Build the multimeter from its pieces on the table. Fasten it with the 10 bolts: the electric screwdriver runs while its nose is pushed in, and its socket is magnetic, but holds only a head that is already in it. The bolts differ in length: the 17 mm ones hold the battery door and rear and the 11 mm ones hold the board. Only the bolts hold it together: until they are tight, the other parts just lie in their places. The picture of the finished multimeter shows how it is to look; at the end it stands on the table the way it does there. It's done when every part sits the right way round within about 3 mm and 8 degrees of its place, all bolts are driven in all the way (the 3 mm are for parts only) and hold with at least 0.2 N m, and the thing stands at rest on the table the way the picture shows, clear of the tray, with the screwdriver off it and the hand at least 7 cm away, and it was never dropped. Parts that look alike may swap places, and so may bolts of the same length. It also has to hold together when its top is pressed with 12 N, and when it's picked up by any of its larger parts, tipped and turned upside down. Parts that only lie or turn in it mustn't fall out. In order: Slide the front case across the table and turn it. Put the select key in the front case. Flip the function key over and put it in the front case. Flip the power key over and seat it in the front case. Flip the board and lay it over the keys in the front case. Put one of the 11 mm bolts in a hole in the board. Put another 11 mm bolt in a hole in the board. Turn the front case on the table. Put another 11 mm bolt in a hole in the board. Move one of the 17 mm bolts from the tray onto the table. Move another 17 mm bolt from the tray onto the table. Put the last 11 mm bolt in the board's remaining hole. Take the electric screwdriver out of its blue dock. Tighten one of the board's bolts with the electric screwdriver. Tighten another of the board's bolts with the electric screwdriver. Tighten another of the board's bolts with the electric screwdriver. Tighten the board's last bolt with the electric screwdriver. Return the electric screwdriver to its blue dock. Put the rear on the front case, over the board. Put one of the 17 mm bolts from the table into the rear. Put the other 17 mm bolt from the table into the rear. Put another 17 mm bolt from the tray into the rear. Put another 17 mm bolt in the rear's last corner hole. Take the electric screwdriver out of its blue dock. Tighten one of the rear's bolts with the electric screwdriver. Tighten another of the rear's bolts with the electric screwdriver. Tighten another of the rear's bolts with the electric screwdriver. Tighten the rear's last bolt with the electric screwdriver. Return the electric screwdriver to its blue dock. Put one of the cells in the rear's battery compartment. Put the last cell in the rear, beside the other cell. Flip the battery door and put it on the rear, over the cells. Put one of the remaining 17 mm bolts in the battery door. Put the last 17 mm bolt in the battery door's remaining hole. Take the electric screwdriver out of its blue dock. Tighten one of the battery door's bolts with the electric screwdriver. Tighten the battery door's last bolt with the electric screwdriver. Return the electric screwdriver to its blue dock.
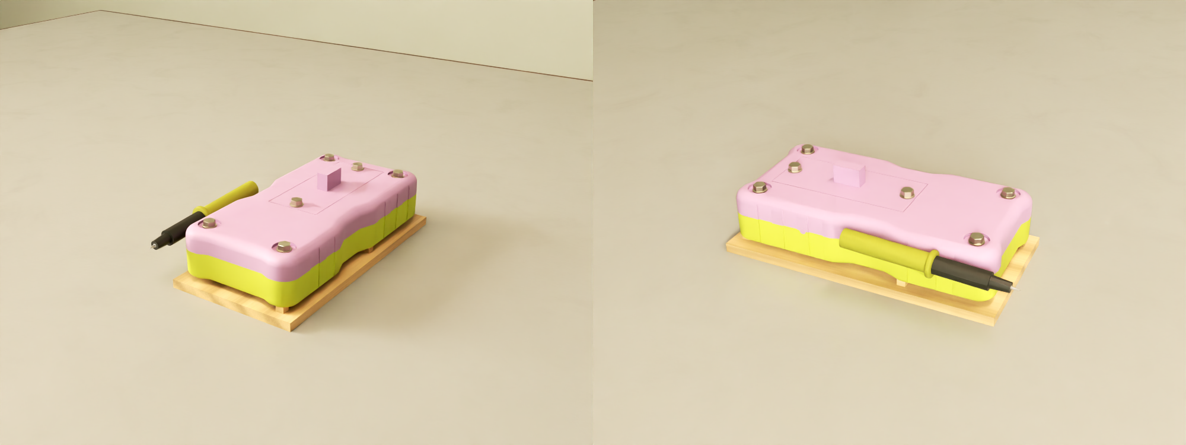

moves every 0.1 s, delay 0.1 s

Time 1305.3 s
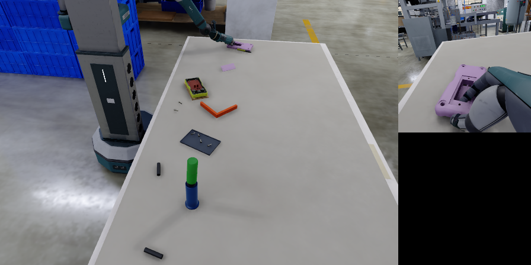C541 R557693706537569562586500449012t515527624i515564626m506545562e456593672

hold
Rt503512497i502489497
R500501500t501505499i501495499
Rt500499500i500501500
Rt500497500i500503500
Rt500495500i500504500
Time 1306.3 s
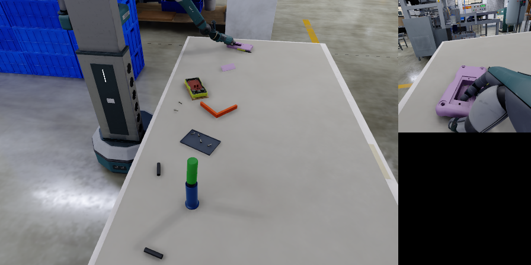C541 R557693706537568563586500449022t515521624i515571626m506544565e456593673

Rm500500505
Ri500502500
Rt501500500m500500502
Rt501497500i500504500
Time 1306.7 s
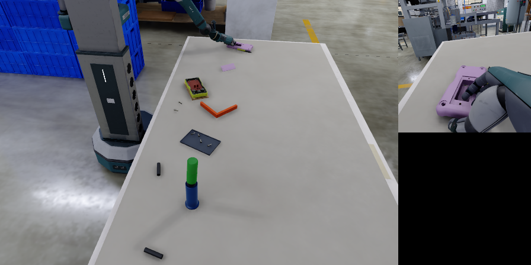C541 R557693706537568563586500449025t514520624i515576625m506543574e456593673

R500492500
R499481499t500496500i500505500
R495477491499501500500i500502500
R489480481i500499500
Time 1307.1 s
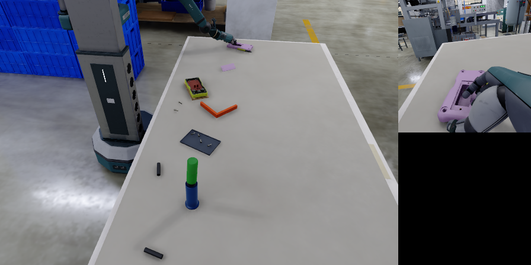C541 R557690706537568563586500448030t515517624i515580625m506543574e456589672

R486487477498502499500
R487493479i500498500
R492498488499501500500
R497499496
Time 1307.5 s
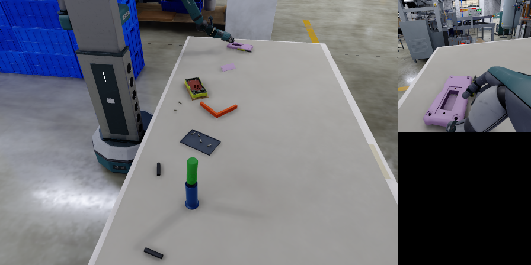C541 R552684696540569560584498446031t515515624i515579625m506543574e456578669

hold
hold
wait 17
R500499493497499502500
R500497483492498504500
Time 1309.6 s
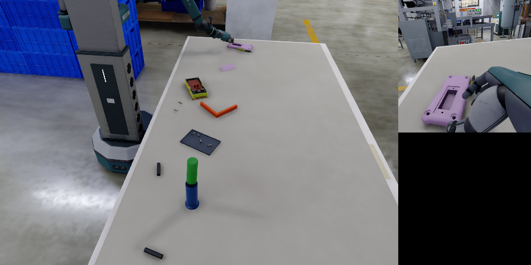C541 R552684696540570560584498446031t515515624i515579625m506543574e456577669

R500494472488497506500
R500493466486495508500
R501493464486495508500
R501493465486494508500
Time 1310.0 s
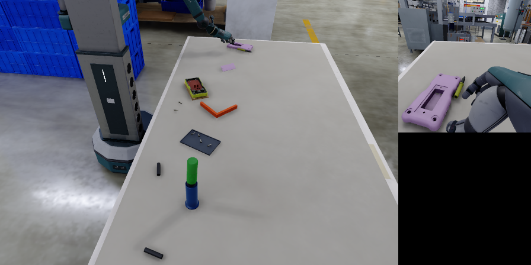C541 R551682686531581550587497450031t515515624i515579625m506543574e455572664

R500495474490496507500
hold
R500499497
hold
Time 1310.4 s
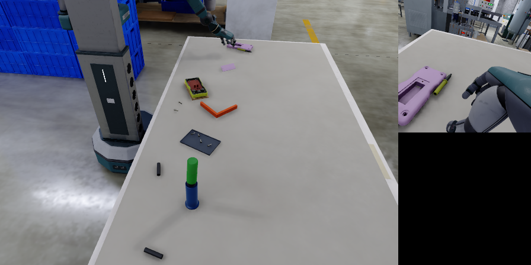C541 R551681675521589540590499455031t515515624i515579625m506543574e455569660

hold
B502500500
B511500500
B526500500
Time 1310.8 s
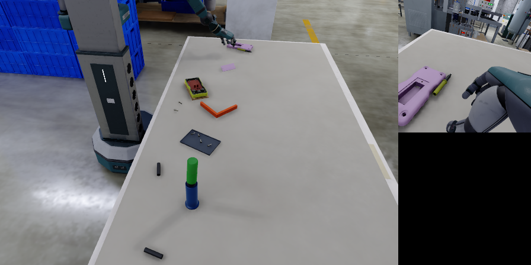C541 R551680675521589540590499455031t515515624i515579625m506543574e455569660

R500501502 B541500500
B548500500
B546500500
B534500500
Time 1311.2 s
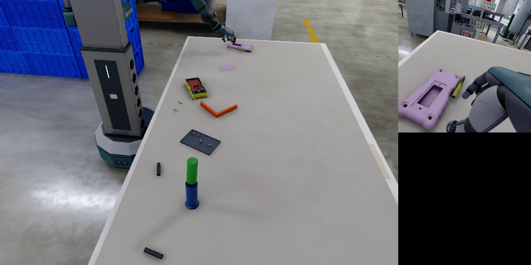C541 R553681690521589540590499455031t515515624i515579625m506543574e457569674

B517500500
hold
hold
hold
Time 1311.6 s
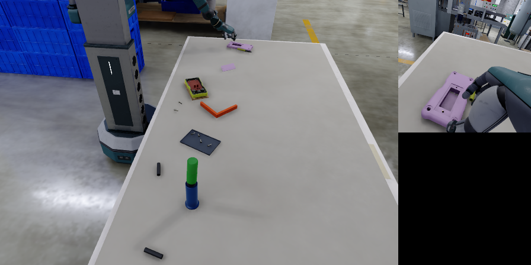C541 R554681699521589540590499455031t515515624i515579625m506543574e459569683

hold
hold
hold
hold
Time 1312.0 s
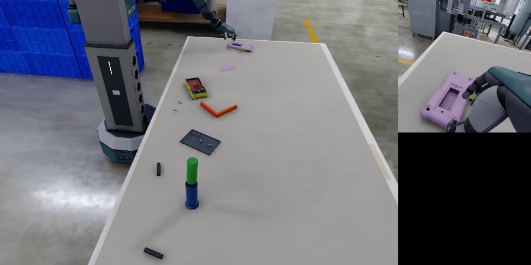C541 R554681699521589540590499455031t515515624i515579625m506543574e459569683

hold
hold
hold
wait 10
R501503503500500500500
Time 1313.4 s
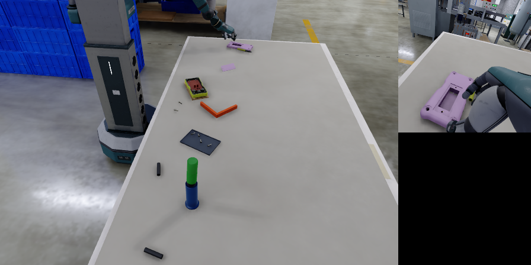C541 R554681698521589540590499455031t515515624i515579625m506543574e459569683

R503510509501499500500
R506518515
R508523518502499500500
R507522515
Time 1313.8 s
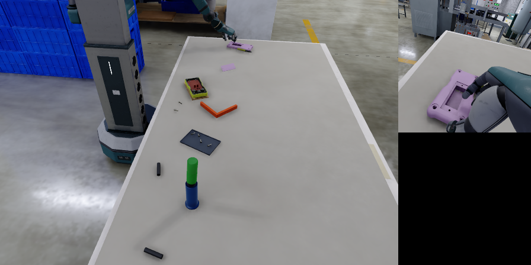C541 R556686703520589542590500456031t515515624i515579625m506543574e459573684

R503519508
R500513502
R500506500
R500501500500500500500
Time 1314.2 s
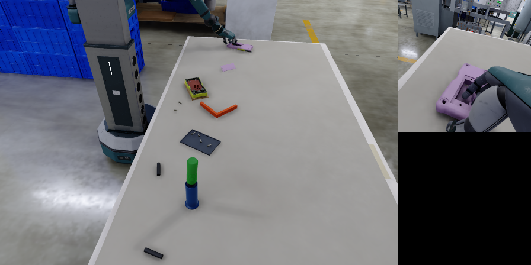C541 R557692706520588543590500457031t515515624i515579625m506543574e460582686

hold
Rt500510500i500490500
R500500500t500512500i500489500
Rt500511500i500489500
Rt500510500i500489500
